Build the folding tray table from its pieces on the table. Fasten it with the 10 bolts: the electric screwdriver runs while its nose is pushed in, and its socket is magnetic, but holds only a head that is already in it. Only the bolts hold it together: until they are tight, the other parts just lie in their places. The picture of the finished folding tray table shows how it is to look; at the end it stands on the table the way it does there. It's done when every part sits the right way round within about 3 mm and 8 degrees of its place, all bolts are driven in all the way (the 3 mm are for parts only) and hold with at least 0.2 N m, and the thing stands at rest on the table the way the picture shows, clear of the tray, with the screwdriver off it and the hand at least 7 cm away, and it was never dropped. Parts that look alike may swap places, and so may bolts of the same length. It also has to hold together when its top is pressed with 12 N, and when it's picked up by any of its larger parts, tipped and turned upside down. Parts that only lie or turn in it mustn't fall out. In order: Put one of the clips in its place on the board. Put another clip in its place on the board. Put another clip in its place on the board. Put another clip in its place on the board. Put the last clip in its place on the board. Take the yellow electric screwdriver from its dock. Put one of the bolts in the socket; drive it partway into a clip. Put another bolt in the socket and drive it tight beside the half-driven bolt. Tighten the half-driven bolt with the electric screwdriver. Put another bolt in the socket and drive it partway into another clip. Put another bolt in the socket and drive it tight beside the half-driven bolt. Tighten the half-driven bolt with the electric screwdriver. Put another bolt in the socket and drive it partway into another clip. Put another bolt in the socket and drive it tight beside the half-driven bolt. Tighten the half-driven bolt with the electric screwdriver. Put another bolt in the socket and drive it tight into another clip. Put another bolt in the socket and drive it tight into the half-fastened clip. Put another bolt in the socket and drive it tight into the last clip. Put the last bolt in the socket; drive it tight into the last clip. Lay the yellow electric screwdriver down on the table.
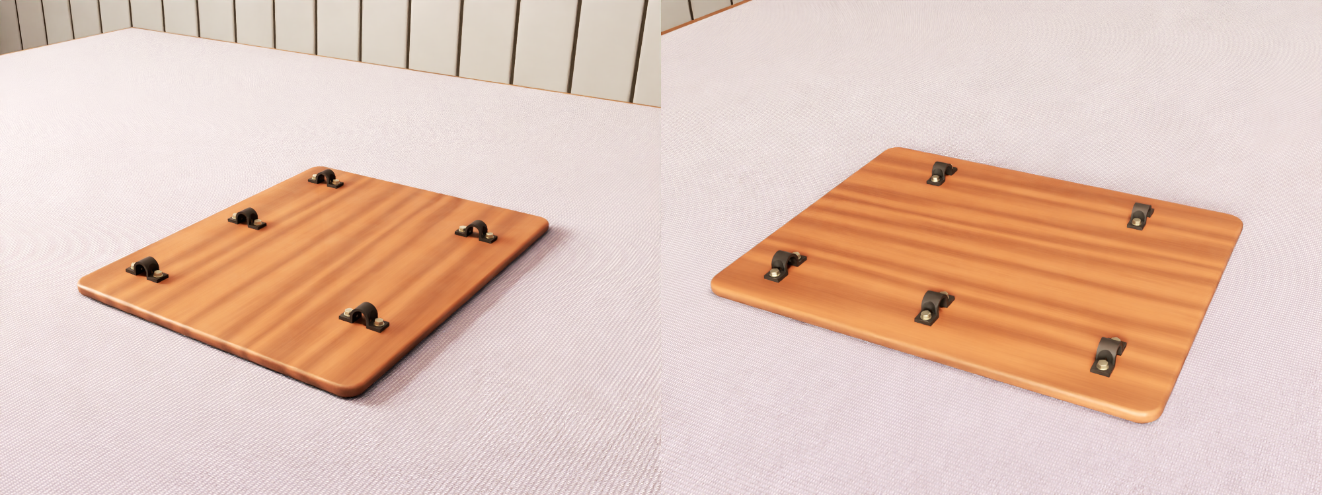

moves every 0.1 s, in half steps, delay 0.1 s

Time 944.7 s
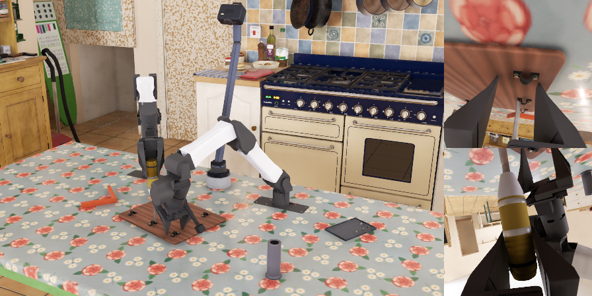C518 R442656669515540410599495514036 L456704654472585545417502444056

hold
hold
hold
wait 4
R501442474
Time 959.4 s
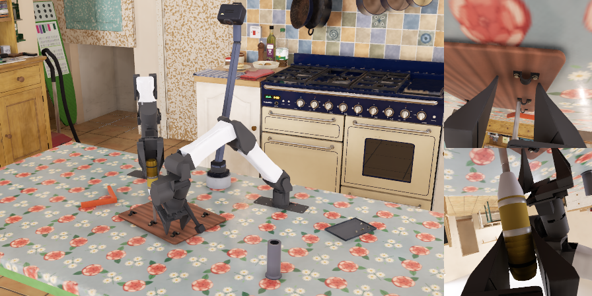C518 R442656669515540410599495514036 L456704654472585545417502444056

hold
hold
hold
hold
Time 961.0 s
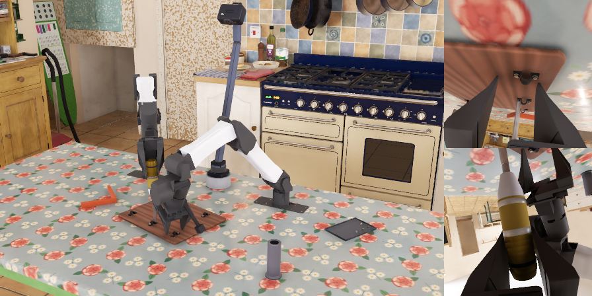C518 R442656669514540410599495514036 L456704654472585545417502444056

hold
hold
hold
hold
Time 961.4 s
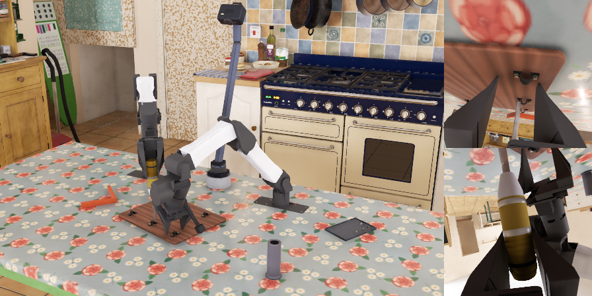C518 R442656669515540410599495514036 L456704654472585545417502444056

hold
hold
hold
hold
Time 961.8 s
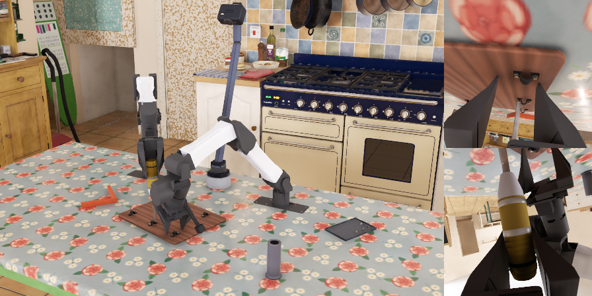C518 R442656669515540410599495514036 L456704654472585545417502444056

hold
hold
hold
hold
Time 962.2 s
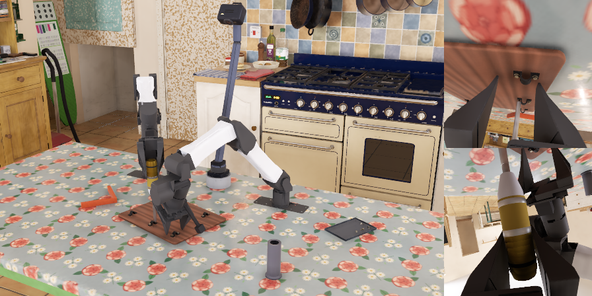C518 R442656669515540410599495514036 L456704654472585545417502444056

hold
hold
hold
hold
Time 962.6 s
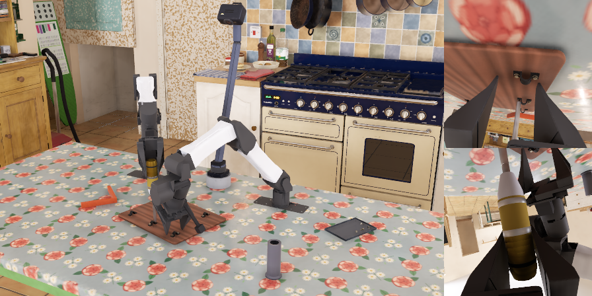C518 R442656669515540410599495514036 L456704654472585545417502444056

hold
hold
hold
hold
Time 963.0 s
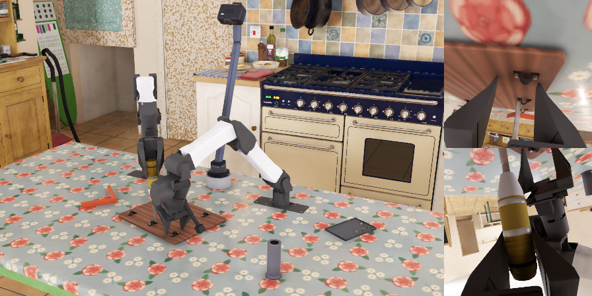C518 R442656669515540410599495514036 L456704654472585545417502444056

hold
hold
hold
hold
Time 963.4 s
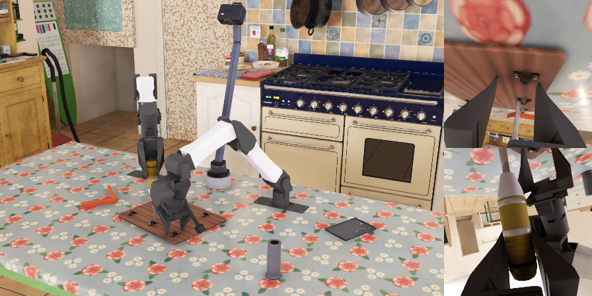C518 R442656669515540410599495514036 L456704654472585545417502444056

R502440476
R500420479470502496500
R498404485467502494500
R500410488468502493500
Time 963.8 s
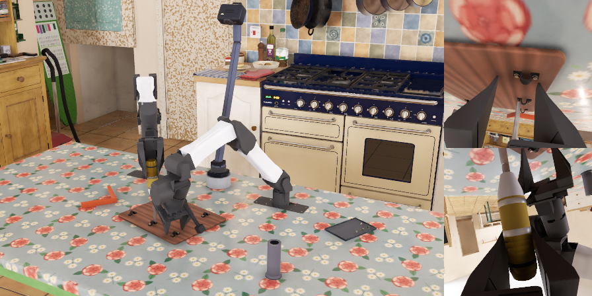C518 R441656669514540409599495514036 L456704654472585545417502444056

R501416490
hold
R498414485471502493500
hold
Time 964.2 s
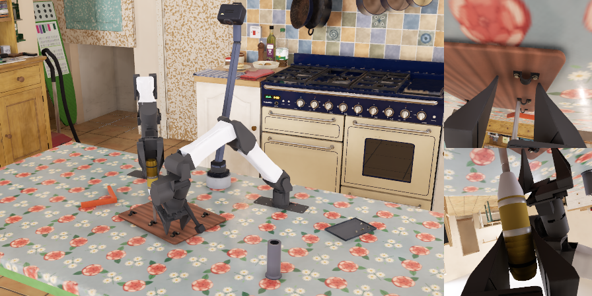C518 R441656669514540409599495513036 L456704654472585545417502444056

R503414485
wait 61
R502434487476502495500
R501470493487500498500
R496506500501502502500
R496546514516500505500
R490582526529500507500
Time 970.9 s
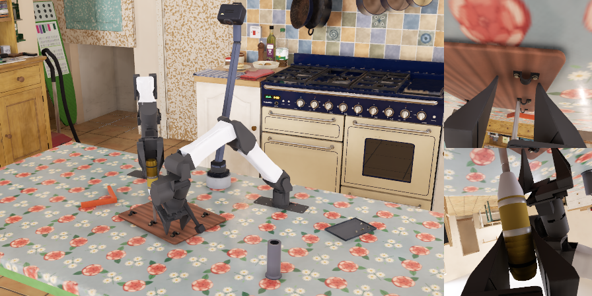C518 R442657669514540410599495514036 L456704654471585545417502444056

R491614544543500510500
R488634555551500513500
R483644563555500512500
R483648567558500513500
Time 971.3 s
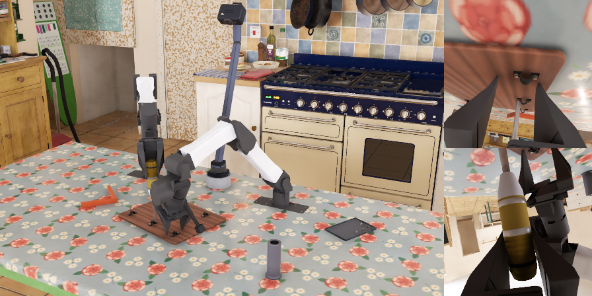C518 R442658670515541410599494514036 L456704654472585545417502444056

R485648566
R483648567
hold
R484648569
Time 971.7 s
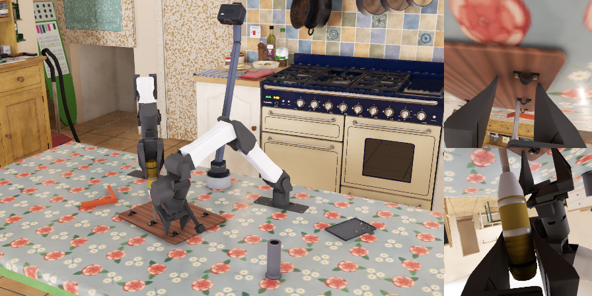C518 R442658669515541410599494514036 L456704654472585545417502444056

hold
hold
hold
R483648567
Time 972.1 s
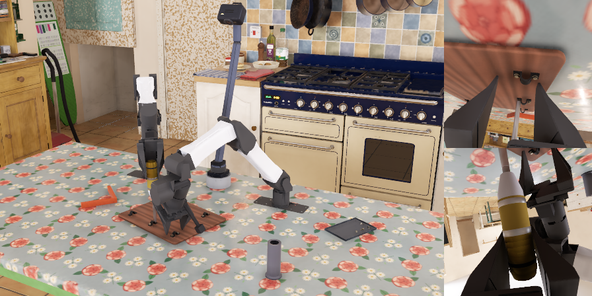C518 R442658669515541410599494514036 L456704654472585545417502444056

hold
hold
hold
hold
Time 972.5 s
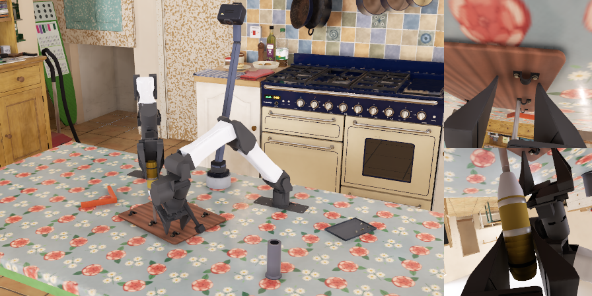C518 R442659669515542410599494514036 L456704654472585545417502444056

hold
hold
R485648566
hold
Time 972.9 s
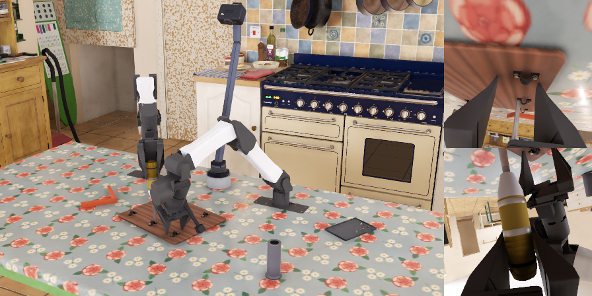C518 R442659669515542410599494514036 L456704654472585545417502444056

hold
hold
R484646569
hold
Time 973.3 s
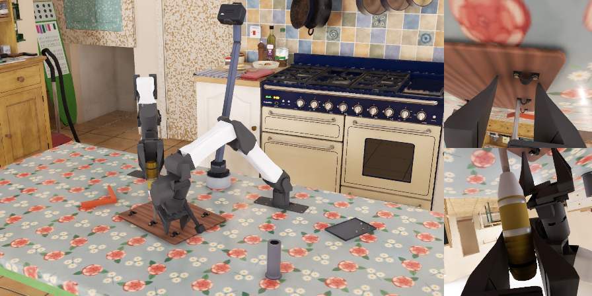C518 R442659669515542410599494514036 L456704654472585545417502444056

hold
hold
hold
hold
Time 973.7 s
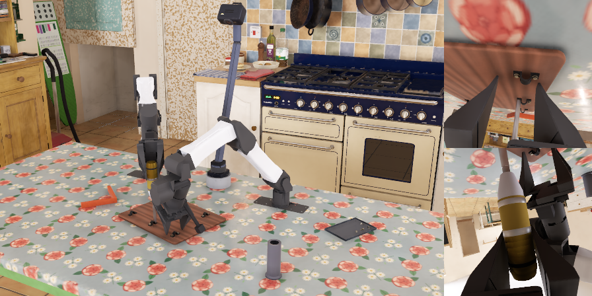C518 R442659669515542410599494514036 L456704654472585545417502444056

R482648570
hold
R484646569
hold
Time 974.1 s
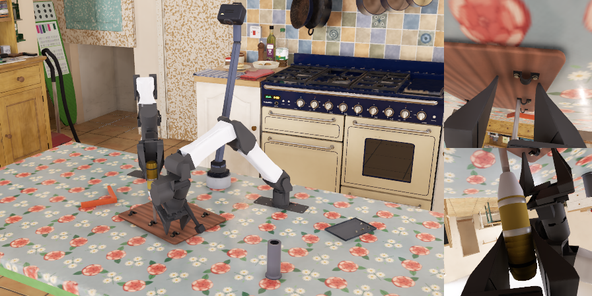C518 R442659669515542410599494514036 L456704654472585545417502444056

hold
hold
R484646569
hold
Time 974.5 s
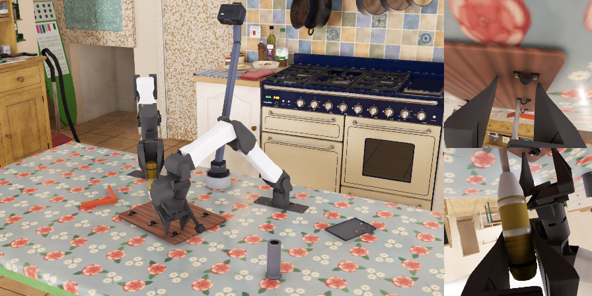C518 R442659669515542410599494514036 L456704654472585545417502444056

hold
hold
hold
hold
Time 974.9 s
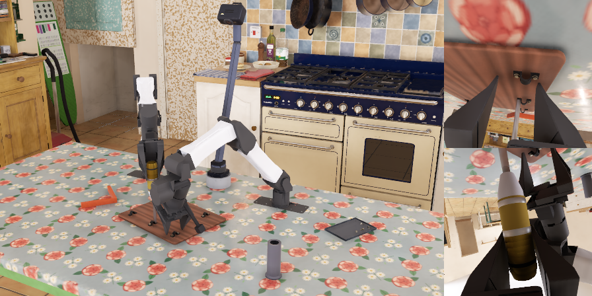C518 R442659669515542410599495515036 L456704654471585545417502444056

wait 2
R484620553545502511500
R487570526525502507500
R493522504506502503500
R496478489490502499500
R500444479477502497500
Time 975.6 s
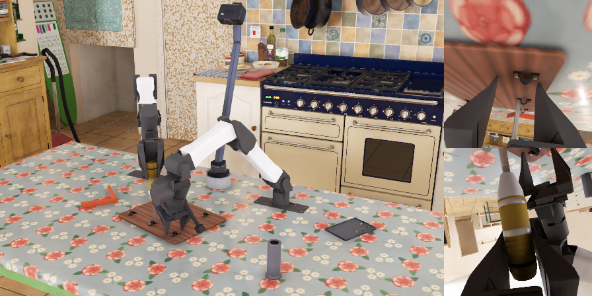C518 R442658669515541410599495514036 L456704654471585545417502444056

R503416473469502494500
R503382469459502493500
R502342467450502489500
R500326463448502490500
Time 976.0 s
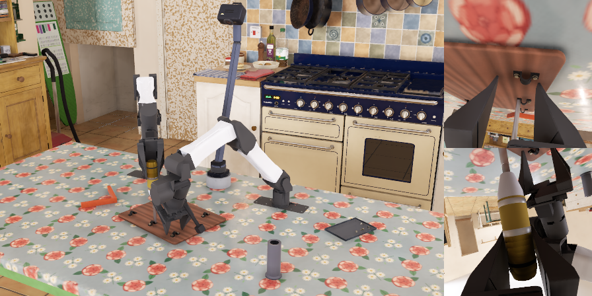C518 R442656669515539409599496514036 L456704654471585545417502444056

R498330464451502491500
R494346462455502493500
R489384465463502496500
R486422467471500498500
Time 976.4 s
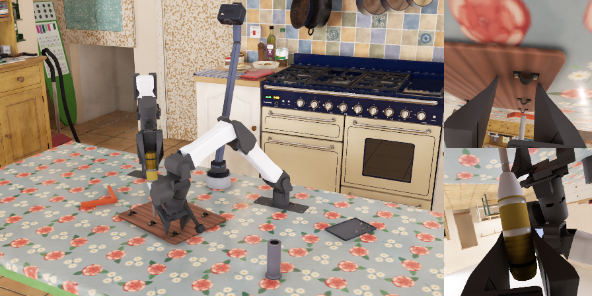C518 R441647666515533407599496514036 L456704654471585545417502444056

R485452465479500500500
R489468467484500500500
R494468473484500500500
R498456480
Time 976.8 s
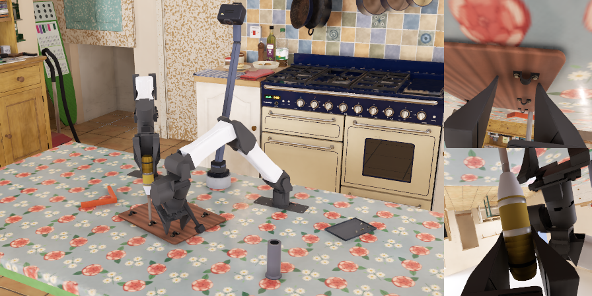C518 R438652664514537408599497513036 L456704654471585545417502444056

hold
hold
R501444481
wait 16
R499440487478500498500
R500438491
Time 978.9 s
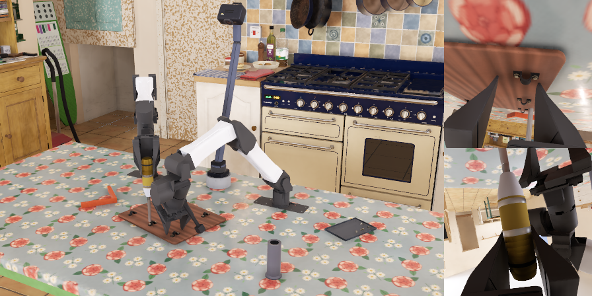C518 R438653664513537408599497513036 L456704654471585545417502444056

R497434495
R496424497476500498500
R497420499
R496420497475500496500
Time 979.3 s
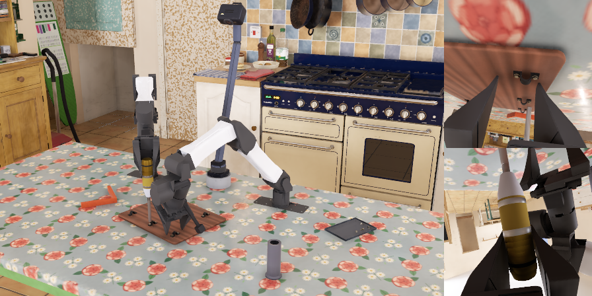C518 R438653665513539409599497513036 L456704654471585545417502444056

hold
hold
R498424492
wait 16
R499420489
R499414487472500495500
R500410484471502493500
R501406481469502494500
R500416479472502495500
R499428478475500496500
